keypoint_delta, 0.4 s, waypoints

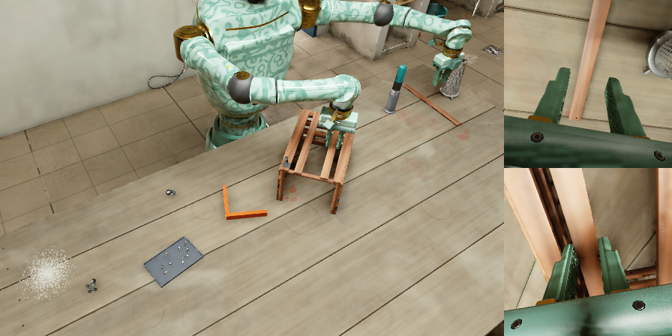R 267 878 961, -1 100 -1, -95 0 31, 23. L 758 918 1378, 0 100 0, 89 0 46, 38. Base. Camera 1038, 0 72 70, 100 -1 0

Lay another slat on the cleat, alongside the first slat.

R499504499481500508524500494 L500500500 B500500500
